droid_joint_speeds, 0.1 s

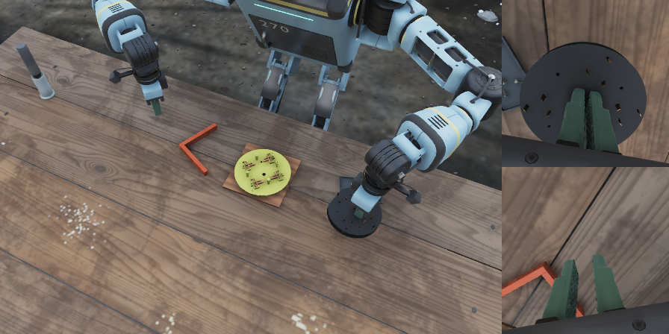R joints 123 55 -94 114 -90 88 103, 470 -259 112, 0 0 -100, -68 -73 0, 17. L joints 114 61 -83 92 90 -88 109, 544 375 109, 2 -8 -100, 97 -22 4, 5. Torso joints 357. Base. Camera 1141 399 1068, -51 -27 -82, -44 90 -3

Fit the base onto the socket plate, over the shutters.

[0.00, 0.00, 0.00, 0.00, 0.00, 0.00, 0.00, 0.85, 0.03, -0.11, 0.01, 0.18, -0.08, -0.10, -0.45, 1.00, 0.000, 0.000, 0.000, 0.00]
